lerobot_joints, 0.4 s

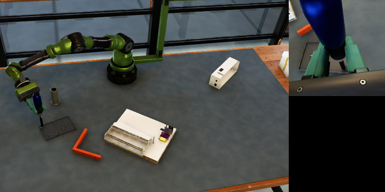R joints 56 62 -35 63 41 126 8, 324 -438 119, 77 43 -47, 49 -87 0, 30. Camera 1477 -307 1243, -70 21 -68, 23 97 7
{"j1.pos": 56.1, "j2.pos": 62.4, "j3.pos": -34.7, "j4.pos": 63.5, "j5.pos": 40.6, "j6.pos": 126.0, "j7.pos": 7.6, "grip.pos": 31}

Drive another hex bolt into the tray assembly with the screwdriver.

{"j1.pos": 56.8, "j2.pos": 64.0, "j3.pos": -34.3, "j4.pos": 62.0, "j5.pos": 41.0, "j6.pos": 125.8, "j7.pos": 7.6, "grip.pos": 21}
